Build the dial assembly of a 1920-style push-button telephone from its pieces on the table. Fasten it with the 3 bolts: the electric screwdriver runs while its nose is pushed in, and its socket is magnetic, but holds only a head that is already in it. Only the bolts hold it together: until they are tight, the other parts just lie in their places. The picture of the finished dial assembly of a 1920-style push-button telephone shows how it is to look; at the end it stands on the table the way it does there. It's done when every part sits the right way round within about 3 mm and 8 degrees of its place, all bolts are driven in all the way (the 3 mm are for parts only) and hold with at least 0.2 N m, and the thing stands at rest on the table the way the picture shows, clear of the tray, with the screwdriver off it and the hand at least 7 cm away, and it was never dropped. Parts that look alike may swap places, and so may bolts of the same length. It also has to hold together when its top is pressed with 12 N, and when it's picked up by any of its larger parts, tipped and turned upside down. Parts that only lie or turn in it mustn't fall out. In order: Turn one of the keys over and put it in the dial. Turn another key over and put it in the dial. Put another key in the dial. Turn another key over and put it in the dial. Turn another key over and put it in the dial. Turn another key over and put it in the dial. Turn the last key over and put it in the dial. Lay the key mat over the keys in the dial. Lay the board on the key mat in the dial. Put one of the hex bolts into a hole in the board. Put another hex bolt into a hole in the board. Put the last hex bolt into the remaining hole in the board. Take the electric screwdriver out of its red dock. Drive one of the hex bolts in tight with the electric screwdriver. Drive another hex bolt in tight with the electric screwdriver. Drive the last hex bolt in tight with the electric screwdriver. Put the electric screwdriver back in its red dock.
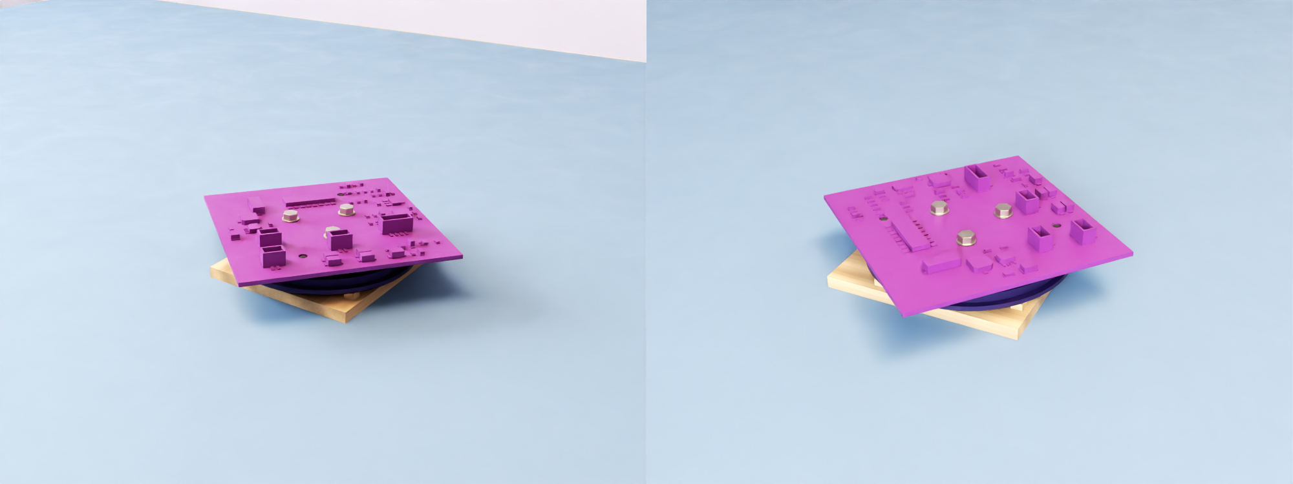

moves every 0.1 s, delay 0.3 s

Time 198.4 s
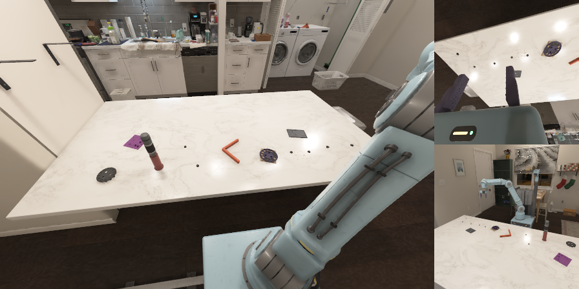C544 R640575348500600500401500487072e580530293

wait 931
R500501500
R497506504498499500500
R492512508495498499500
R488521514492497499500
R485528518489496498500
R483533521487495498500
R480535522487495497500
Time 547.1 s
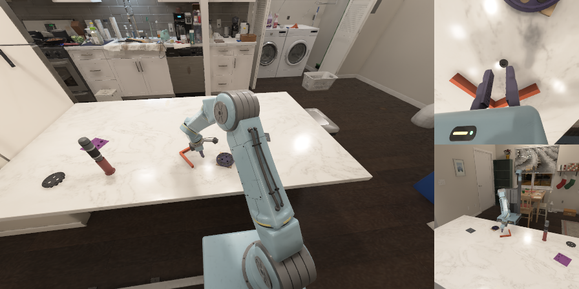C544 R480655381521598505523500403023e512553331

R500499498500514489500
R500498498500514489500
R499499497499514489500
R499499497499513491500
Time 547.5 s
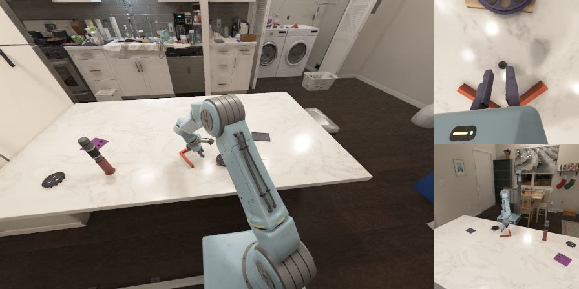C544 R480654381538593500500500400023e503558330

R500500498499510493500
R500500499499507495500
R500500499499505496500
hold
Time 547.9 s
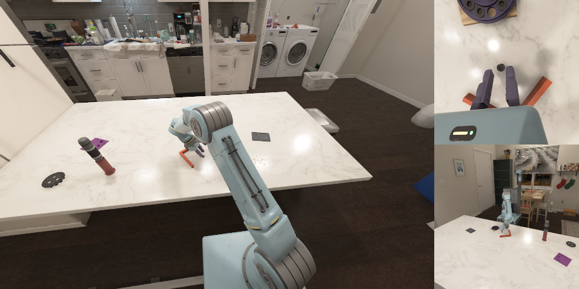C544 R480653380549587491481501402023e497563331

R500500500
hold
hold
hold
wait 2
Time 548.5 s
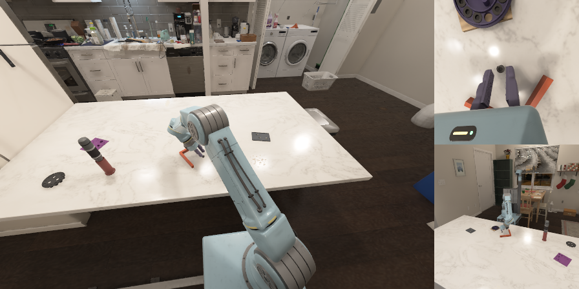C544 R480653379552585488477500403023e495565331

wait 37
R502502501500496500500
R504505502500491500500
R505507502500489500500
R505507502500489500500
R504508501500492500500
R501509501
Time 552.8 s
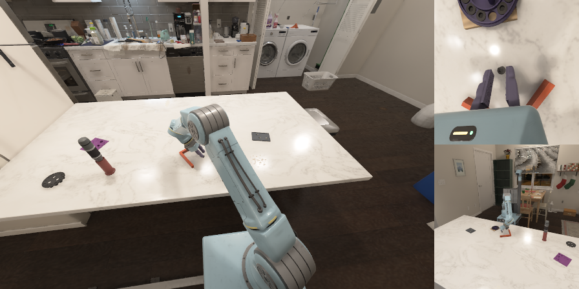C544 R481655380553585494488500401023e495564331

R500506500500499500500
hold
hold
R500500500500500500488
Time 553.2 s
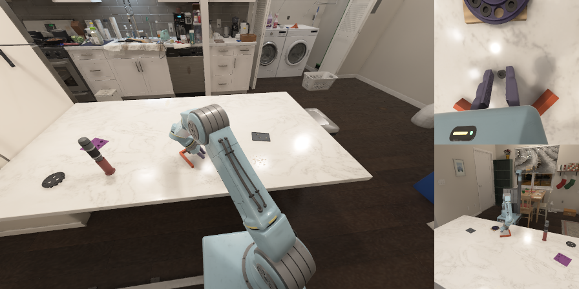C544 R482658380553585497495500400023e495565331

hold
hold
R500500501500500500493
hold
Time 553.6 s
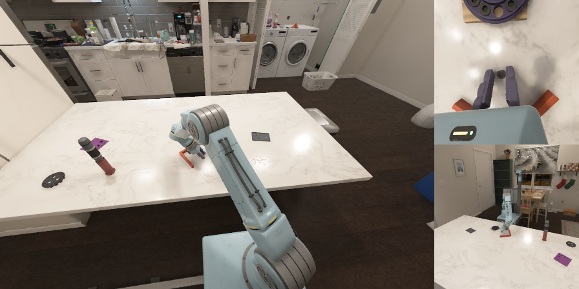C544 R482658380553585498495500400016e495565331

R500500500
R500500499500500500504
hold
hold
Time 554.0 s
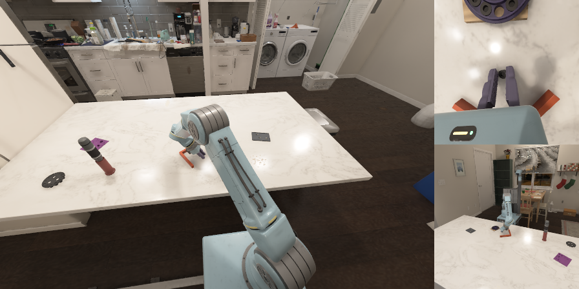C544 R482658380553585498495500400015e495565331

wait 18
R500492501
R501482501
R508476499500502500500
R517475496500504500500
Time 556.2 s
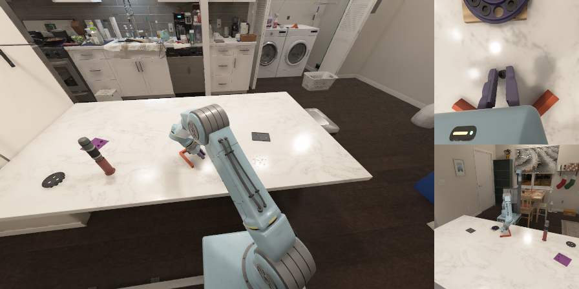C544 R482658380553585498495500400015e496564331

R528484494500506500500
R536494492500507500500
R538501492499508500500
R535502492500507500500
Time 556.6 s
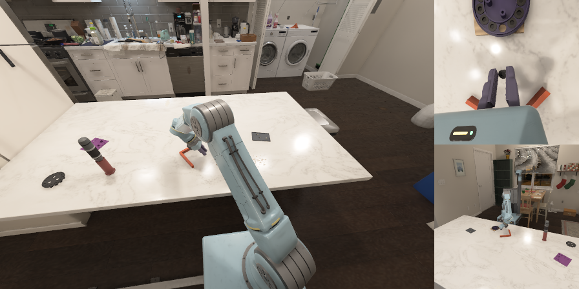C544 R488648379553585496491500400015e501556328

R523507495500505500500
R509512497
R501511499
hold
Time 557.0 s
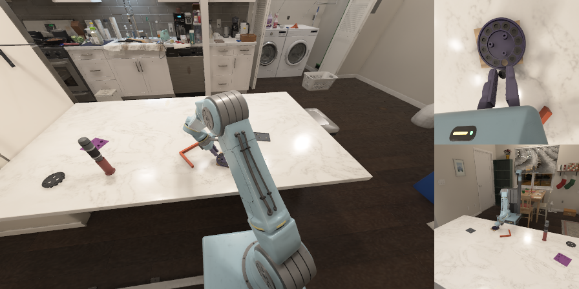C544 R503649376552585490481500402015e508552328

R500500500
R500500500
hold
hold
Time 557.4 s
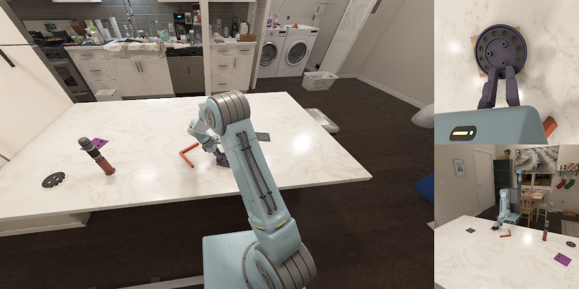C544 R504652376552585489480500402015e508553329

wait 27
R500504500
R500509500500500499500
R500510500
R500507500
R500504500
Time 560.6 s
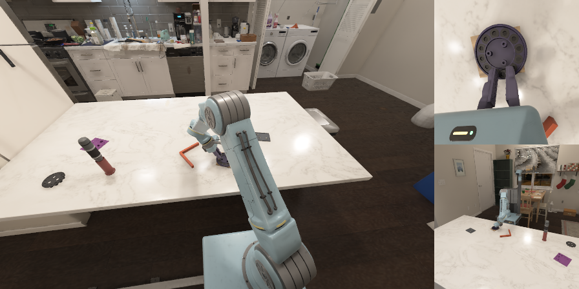C544 R504653376552585489480500402015e507555330

hold
hold
hold
hold
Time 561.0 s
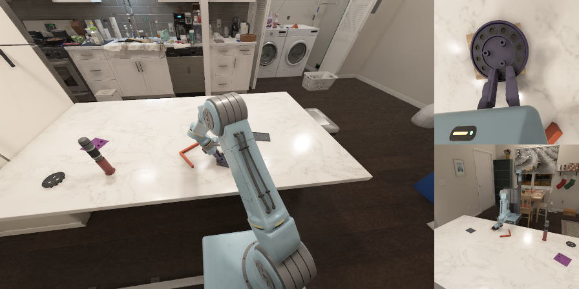C544 R504656376552584489480500402015e507556331

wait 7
R500500500500500500514
R500500500500500500504
hold
R500500500
R500499499
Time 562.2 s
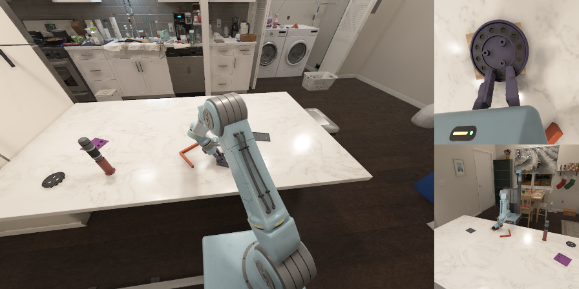C544 R504656376552584489480500402023e507556331

R500496499
R500491499
R499487496
R499484493
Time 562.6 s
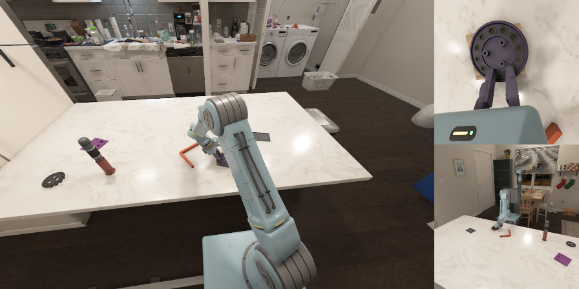C544 R504655376552585489480500402019e507555330

R499488494
hold
R500500500
hold
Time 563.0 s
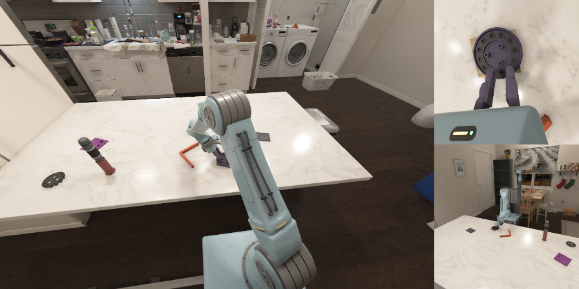C544 R504649374552585489480500402019e508551327

hold
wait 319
R495498494500501502500
R489495486501501506500
R482492478502501509500
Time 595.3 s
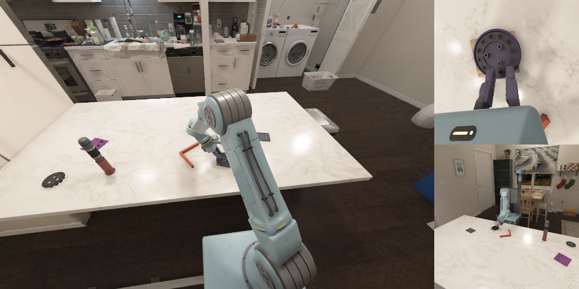C544 R504649373552585489480500402019e508551327

R477491471503503511500
R473490467503503513500
R471487464503503514500
R471486464504503514500
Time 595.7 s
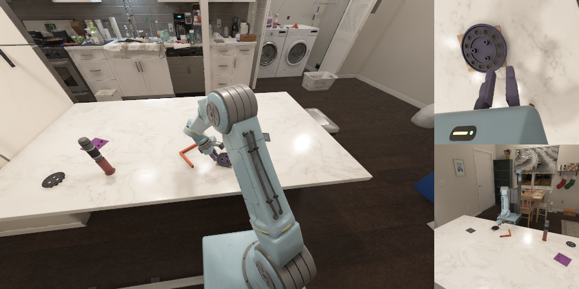C544 R497646364541590490477500403019e511545321

R471487464504503514491
R474494464503504512500
R478504466502505508500
R484510472501505504500
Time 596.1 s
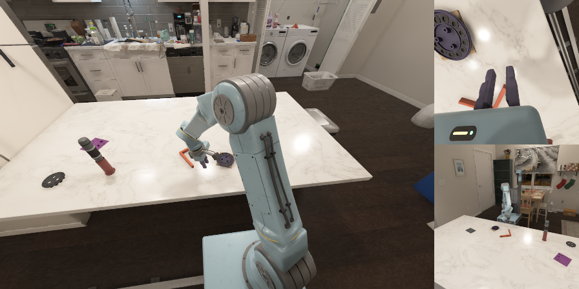C544 R484641348521598494473500404017e515535309

R491510481500503502500
R496507489500502501500
hold
hold
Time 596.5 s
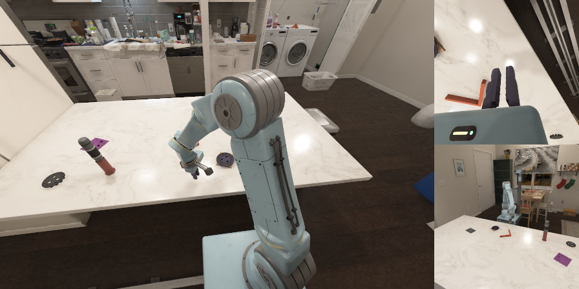C544 R477644336513599495467500406010e514533304

hold
hold
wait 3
B500502500
B500507500
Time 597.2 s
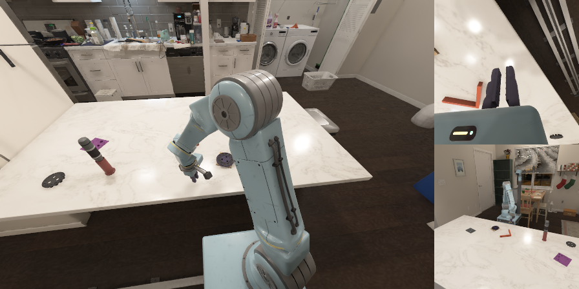C544 R477644335513599495466500406010e514533304

B500514500
B500522500
B500530500
B500537500
B500542500
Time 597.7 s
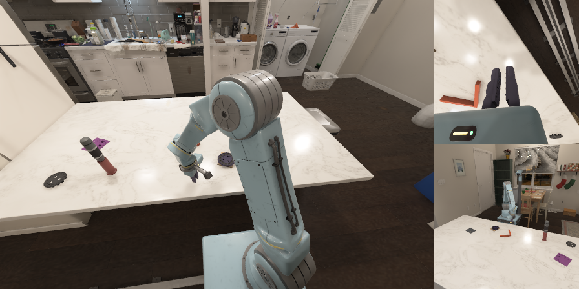C544 R477644335512599495466500406010e512533303

B500548499
B500553499
B500558500
B500561500
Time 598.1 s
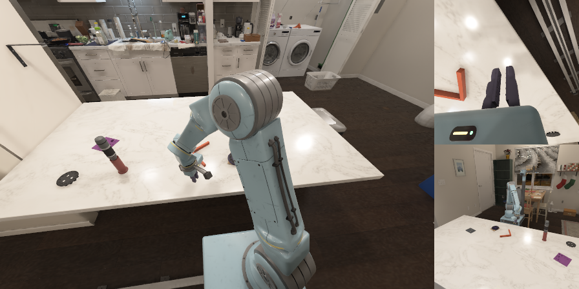C544 R477644335512599495466500406010e511533303

B500564500
B500566500
B500568500
B500568499
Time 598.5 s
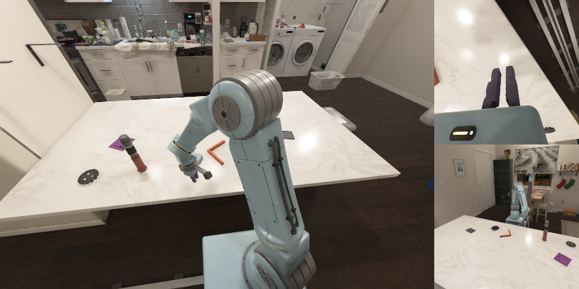C544 R477644335513599495466500406010e510533303

B500568499
B500567500
B500565500
B500562500
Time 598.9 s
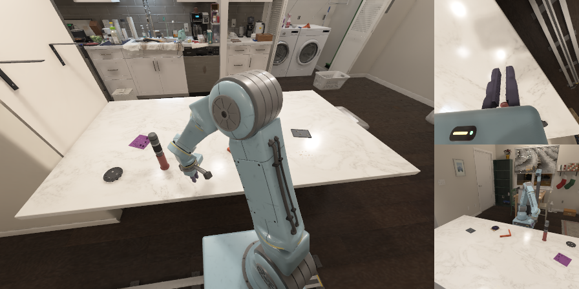C544 R477644335513599495466500406010e510533303

B500558499
B499553499
B499548500
B500542500
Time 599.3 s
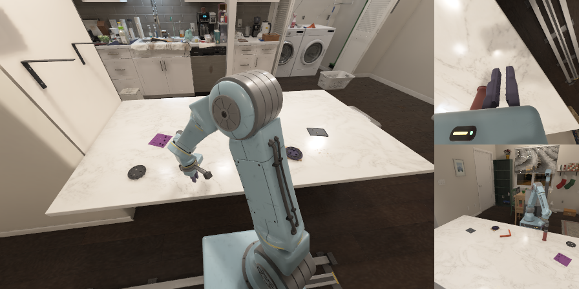C544 R477644335513599495466500406010e511533303

B500536500
B500529500
B500522500
B500514500
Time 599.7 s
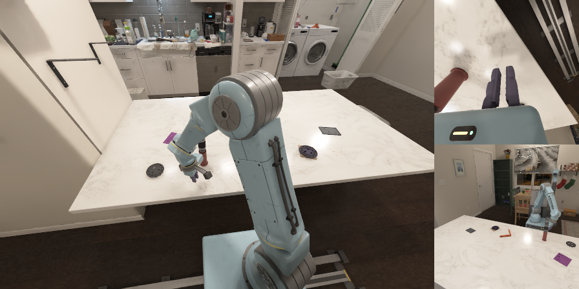C544 R477644335513599495466500406010e512533303

B500507500
hold
hold
hold
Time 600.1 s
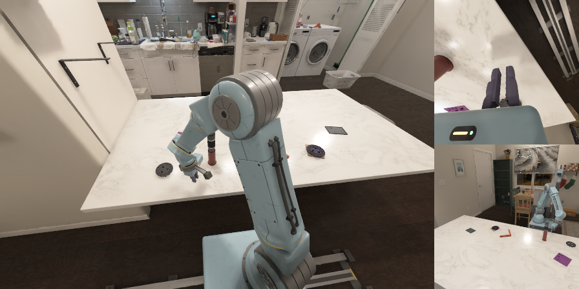C544 R477644335513599495466500406010e514533304

hold
hold
hold
hold
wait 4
